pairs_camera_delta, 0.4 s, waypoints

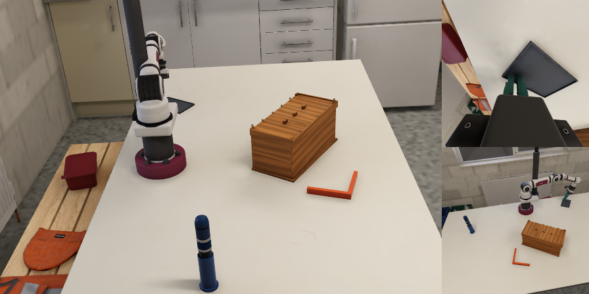R -252 -185 2315, 4 98 17, 99 -2 -13, 6. Camera 975, -8 -87 -49

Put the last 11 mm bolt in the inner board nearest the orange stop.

position x=+0 y=-4 z=-1 rotation rx=+0.4 ry=+1.3 rz=+0.7 grip=-6
